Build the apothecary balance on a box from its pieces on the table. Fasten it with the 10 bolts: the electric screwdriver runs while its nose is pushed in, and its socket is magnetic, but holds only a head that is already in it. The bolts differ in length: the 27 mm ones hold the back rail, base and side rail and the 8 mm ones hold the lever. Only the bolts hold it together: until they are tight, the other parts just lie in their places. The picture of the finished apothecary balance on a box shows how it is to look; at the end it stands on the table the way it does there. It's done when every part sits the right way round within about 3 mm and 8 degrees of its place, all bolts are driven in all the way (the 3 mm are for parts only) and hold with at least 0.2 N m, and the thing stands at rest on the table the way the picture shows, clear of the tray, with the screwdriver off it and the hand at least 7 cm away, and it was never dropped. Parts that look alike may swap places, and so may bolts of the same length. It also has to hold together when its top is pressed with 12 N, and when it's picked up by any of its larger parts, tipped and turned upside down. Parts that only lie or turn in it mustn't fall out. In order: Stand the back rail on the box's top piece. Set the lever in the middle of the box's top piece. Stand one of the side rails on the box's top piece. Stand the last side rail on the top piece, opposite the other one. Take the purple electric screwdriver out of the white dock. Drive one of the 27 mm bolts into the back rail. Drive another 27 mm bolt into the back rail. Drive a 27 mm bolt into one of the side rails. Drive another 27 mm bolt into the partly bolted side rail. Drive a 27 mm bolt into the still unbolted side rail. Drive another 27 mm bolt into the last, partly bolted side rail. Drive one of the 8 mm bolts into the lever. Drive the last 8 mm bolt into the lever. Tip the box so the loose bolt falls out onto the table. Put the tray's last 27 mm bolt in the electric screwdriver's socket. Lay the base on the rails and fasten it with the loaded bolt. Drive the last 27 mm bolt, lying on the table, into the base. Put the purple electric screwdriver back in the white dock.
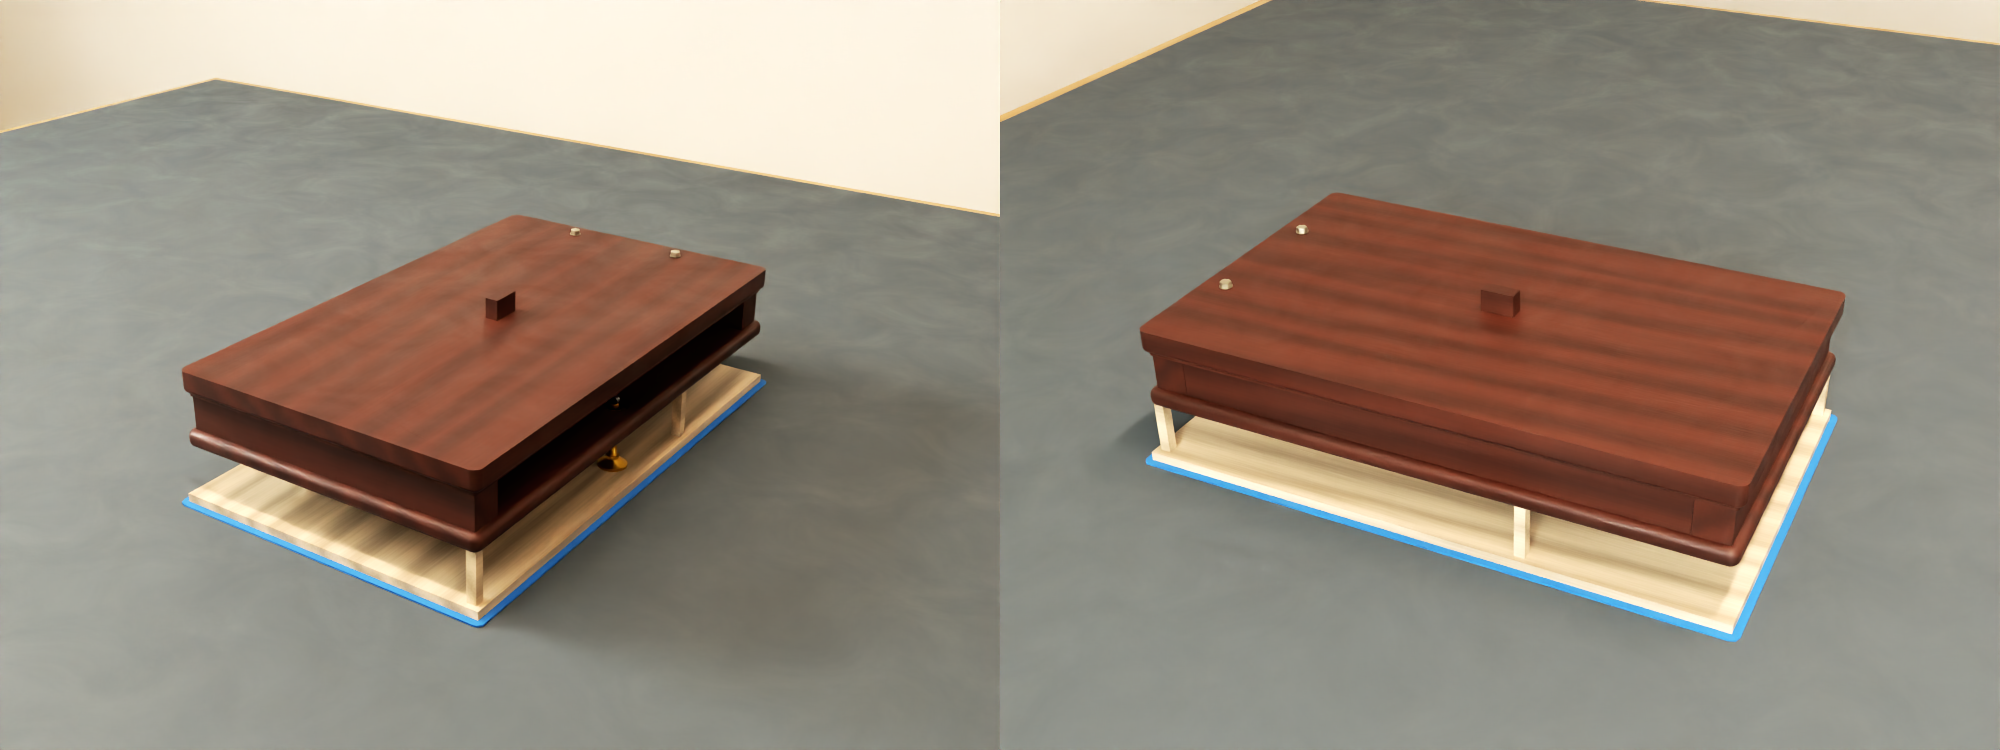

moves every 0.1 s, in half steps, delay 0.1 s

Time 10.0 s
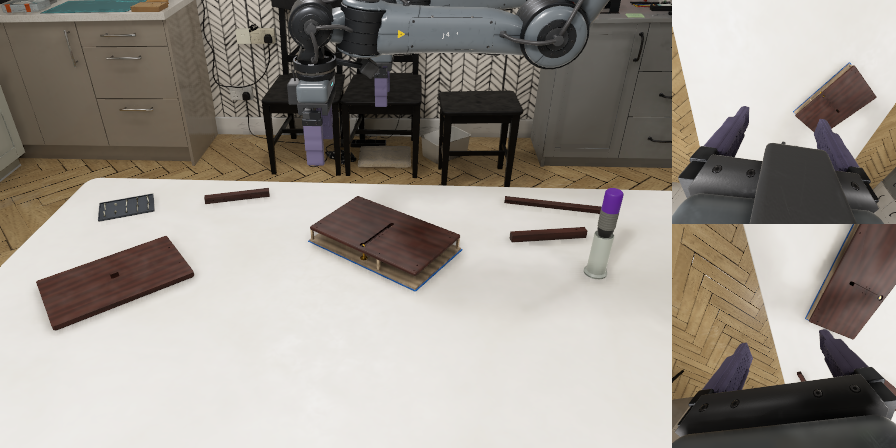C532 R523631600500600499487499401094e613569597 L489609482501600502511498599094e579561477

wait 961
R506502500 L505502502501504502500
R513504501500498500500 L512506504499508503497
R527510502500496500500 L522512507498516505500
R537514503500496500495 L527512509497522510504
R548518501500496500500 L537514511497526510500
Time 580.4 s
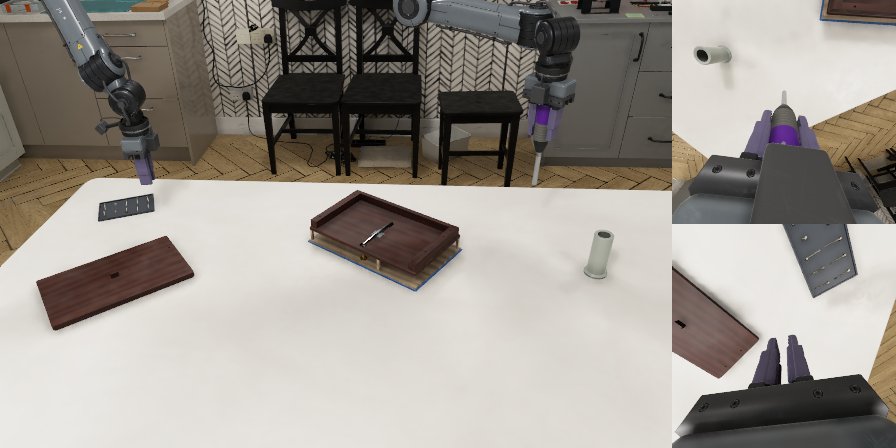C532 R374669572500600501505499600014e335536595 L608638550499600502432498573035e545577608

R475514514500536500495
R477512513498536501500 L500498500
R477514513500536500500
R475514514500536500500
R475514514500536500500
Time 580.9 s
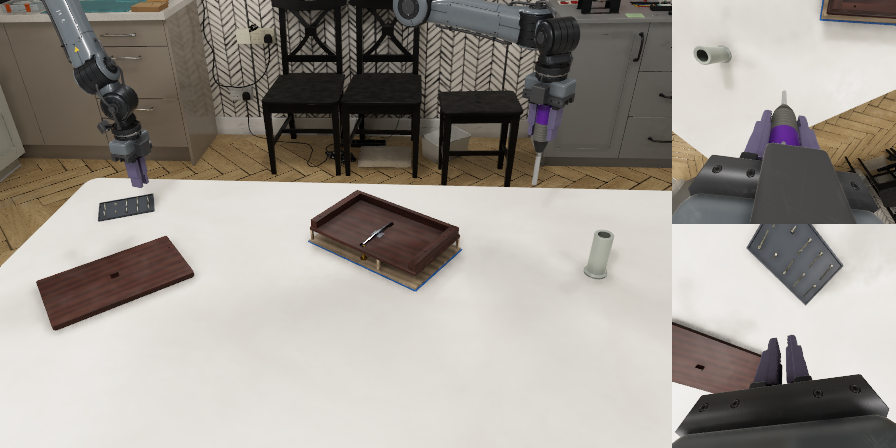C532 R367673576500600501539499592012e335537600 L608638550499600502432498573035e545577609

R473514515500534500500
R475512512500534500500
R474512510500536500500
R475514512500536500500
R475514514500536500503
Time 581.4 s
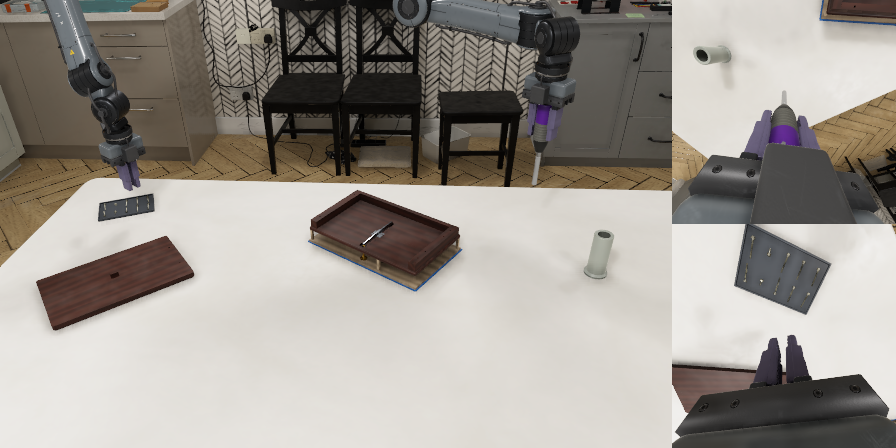C532 R359677579501600501568499573012e337538604 L608638550499600502432498573035e545577609

R477512513500536500500
R475514514500536500500
R475516512498534501500
R476520509498530501503
R479532508500524500496
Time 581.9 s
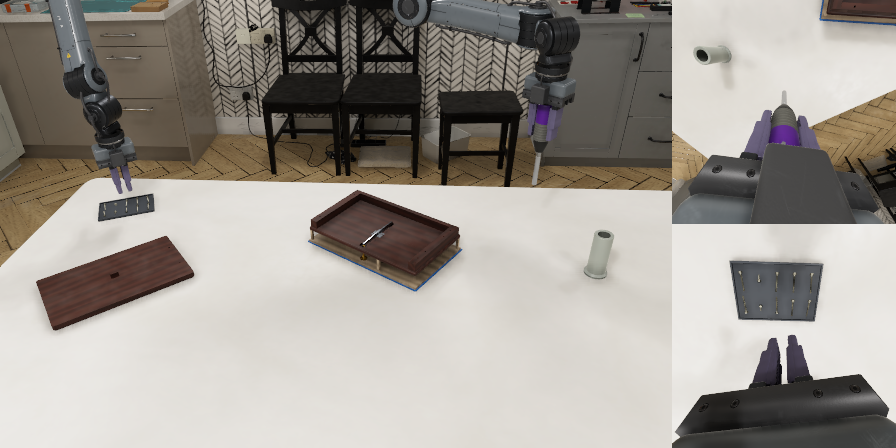C532 R352681583501600500589499546015e339541609 L608638550499600502432498573035e545577609

R487542505500518500500
R497544503500510500500
R500540504500504500506
R498532501500502500500
R498522501
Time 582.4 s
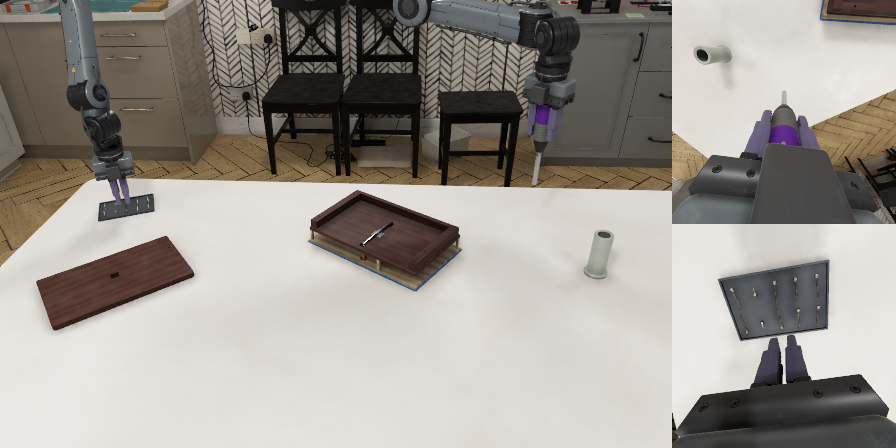C532 R349692585501600500595499532011e346550610 L608638550499600502432498573035e545577609

hold
hold
hold
hold
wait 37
R499502503
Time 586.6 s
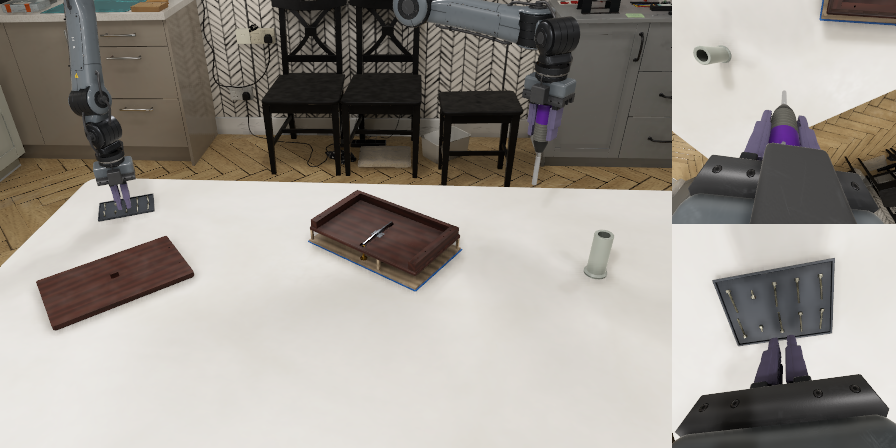C532 R348695585501600500595499532011e348552609 L608638550499600502432498573035e545577609

R497504510
R494508517
R491510527
R491512527
R493516522
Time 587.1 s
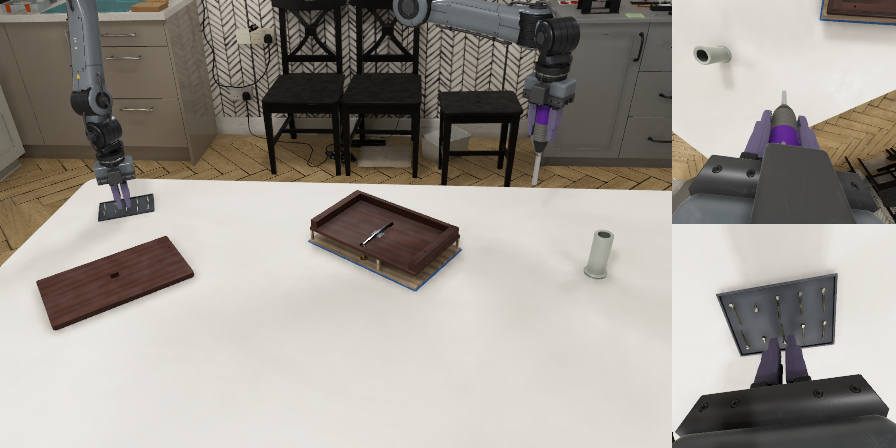C532 R346696590501600500595499532011e349553610 L608638550499600502432498573035e545577609

R496518512
R498516505
R501512502
R499508498
R500504500
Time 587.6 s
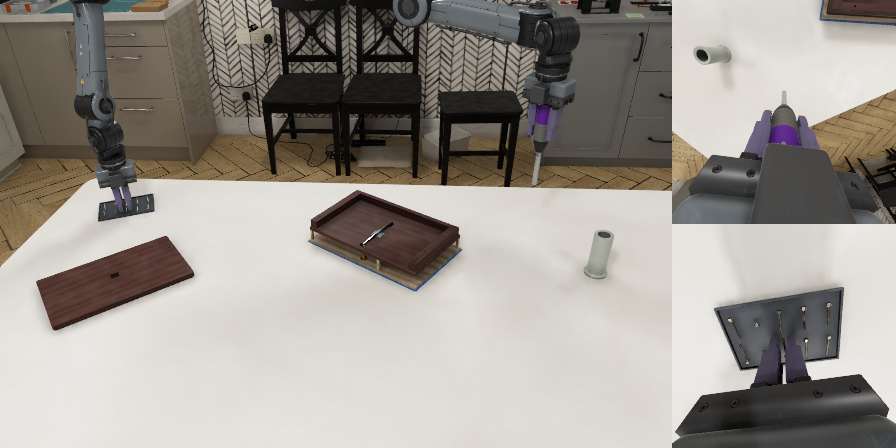C532 R346700592501600500595499532011e353557610 L608638550499600502432498573035e545577609

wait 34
R502500499500500500489
hold
hold
hold
hold
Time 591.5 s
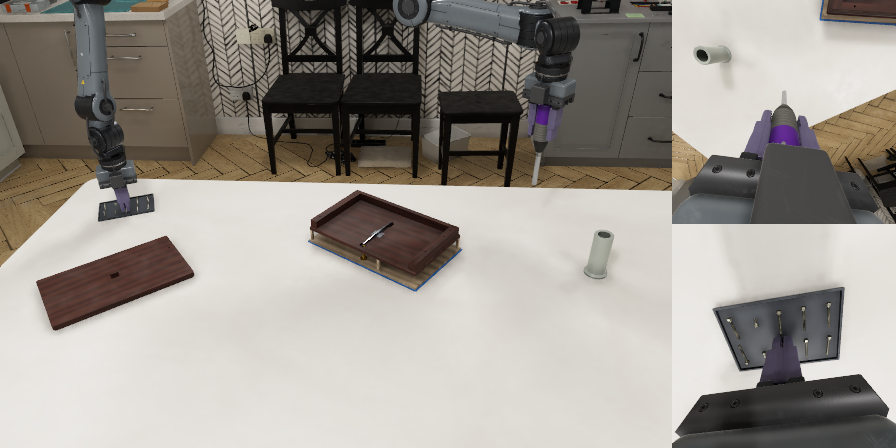C532 R346701592501600500595499532002e353557610 L608638550499600502432498573035e545577609

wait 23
L498498501
R500494500 L489496500
R504486499 L477494501500498500500
R511478496497498497500 L461494500498498501500
R525474488492496495500 L446494499497498499500
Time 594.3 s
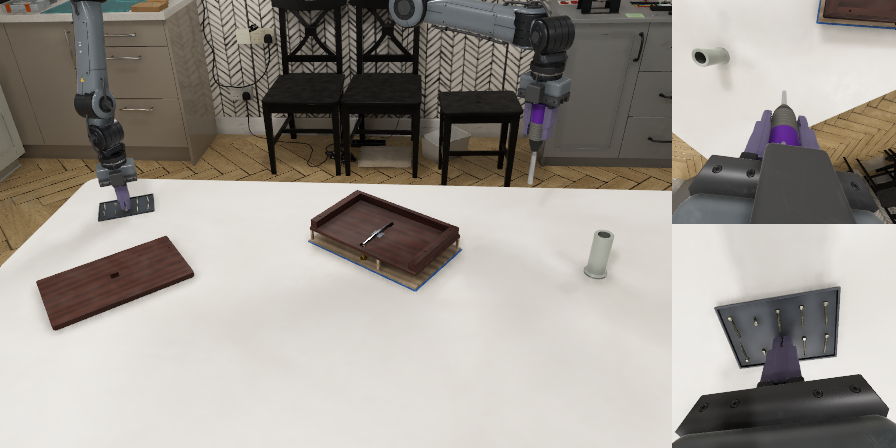C532 R347699592501600499595499532001e352556611 L605637550499600502431498572035e542577609

R543474479486494492500 L432490496497496499500
R562474467482492488500 L422488494496494501500
R576474458476490483500 L419484491496496501500
R585474454474488482500e494490513 L418482493497496499500
R590476454473488480500 L419486495497496499500
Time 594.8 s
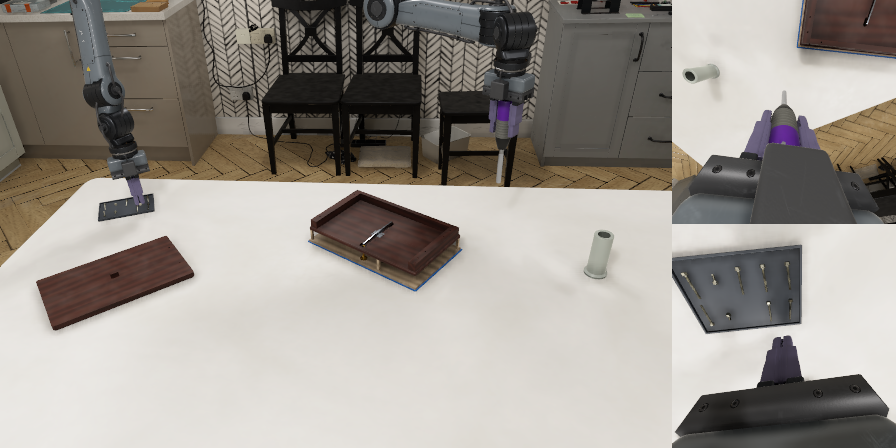C532 R362691584512598483592495540001e348550616 L584634549500600498429501570035e528579615

R587478453471488481500 L419488497496494501500
R588478457471488481500 L419486497496494501500
R591478458471488481500 L419486497496496500500
R590478456471488481500 L421486494496496500500
R590476454473488480500 L422486494496496501500
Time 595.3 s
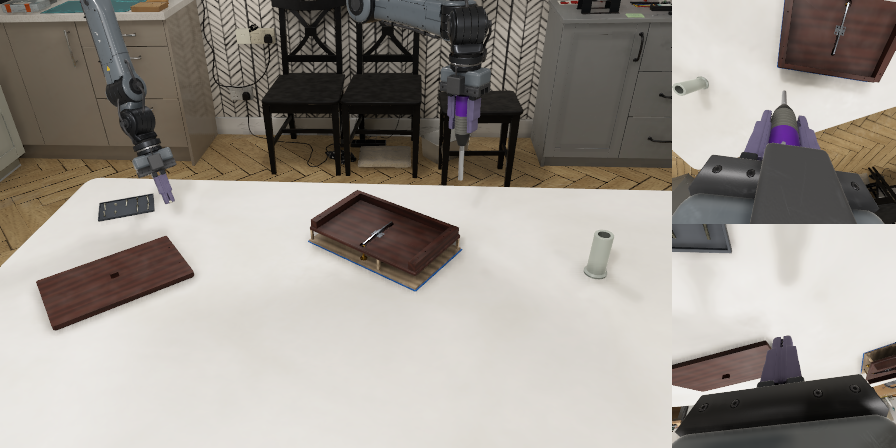C532 R387685571532586461585492552001e350552619 L562631548501600495425504566035e518578626

R591474454473488480500 L422486494496496501500
R590474454472488483500 L422486494498496501500
R589476459472488483500 L425486495497496499500
R589478459473488480500 L423486496496496500500
R588478461473488480500 L419488497496496501500
